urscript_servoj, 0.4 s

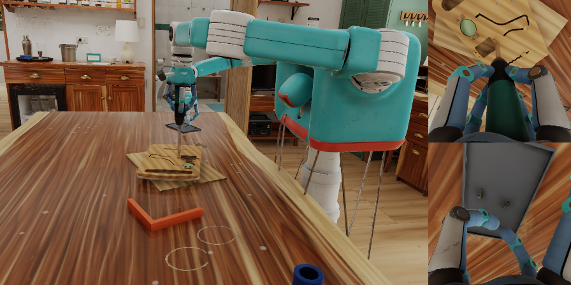R joints 33 83 -45 93 -93 74 15, 410 -519 795, 0 3 -100, -100 -3 0, 7, tips 0 -10 111, 96 0 109, 0 10 111, -92 0 112. L joints 99 14 -76 72 -84 85 82, 452 -70 951, 2 -6 -100, 100 7 2, 21, tips 0 18 122, 17 0 122, 0 -17 122, -17 0 122. Torso joints 398. Base. Camera 477 953 1166, -12 -95 -30, -99 12 5
servoj([0.5751, 1.4427, -0.7793, 1.6193, -1.6303, 1.2949, 0.2604]) # right
rq_move(240) # right
set_thumb([0.000, -0.010, 0.111]) # right
set_index([0.096, 0.000, 0.109]) # right
set_middle([0.000, 0.010, 0.111]) # right
set_ring([-0.092, 0.000, 0.112]) # right
servoj([1.7358, 0.2528, -1.3200, 1.2632, -1.4673, 1.4894, 1.4273]) # left
rq_move(213) # left
set_thumb([0.000, 0.018, 0.122]) # left
set_index([0.017, 0.000, 0.122]) # left
set_middle([0.000, -0.017, 0.122]) # left
set_ring([-0.017, 0.000, 0.122]) # left
set_torso([0.398])
set_base([0.000, 0.000, 0.0000])

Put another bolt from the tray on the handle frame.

servoj([0.5696, 1.4225, -0.7861, 1.5774, -1.6383, 1.2817, 0.2646]) # right
set_index([0.095, 0.000, 0.109]) # right
set_ring([-0.096, 0.000, 0.109]) # right
servoj([1.7370, 0.2535, -1.3189, 1.2641, -1.4666, 1.4905, 1.4279]) # left
rq_move(244) # left
set_thumb([0.002, -0.008, 0.105]) # left
set_index([-0.018, 0.001, 0.096]) # left
set_middle([0.007, 0.017, 0.097]) # left
set_ring([0.020, 0.000, 0.087]) # left
set_base([0.000, 0.000, 0.0004])
